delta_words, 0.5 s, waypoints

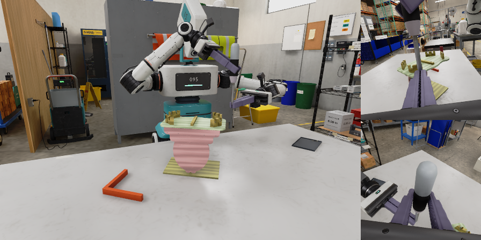R 212 48 890, 73 56 -39, -47 0 -88, 32. L 216 189 900, -80 12 -59, -60 0 80, 2. Base. Camera 409, 0 27 96, 100 0 0

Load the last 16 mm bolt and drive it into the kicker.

R right 1 up 4 tipaway 0 close 32 L up 3 tipaway 0 close 2 B500500500
